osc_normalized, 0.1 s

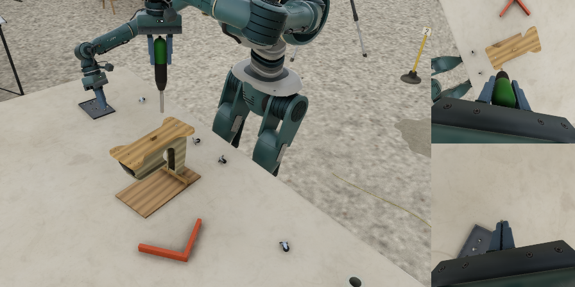R 486 -328 63, 0 40 -92, 70 66 29, 2. L 444 81 383, 9 6 -99, 91 -41 6, 34. Base. Camera 902 918 800, -49 -64 -60, -79 61 0

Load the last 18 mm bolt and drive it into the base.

[0.000, 0.140, 0.032, 0.126, 0.056, -0.075, 1.00, 0.051, -0.112, -0.020, 0.021, 0.018, -0.072, 1.00, 0.000, 0.000, 0.000]
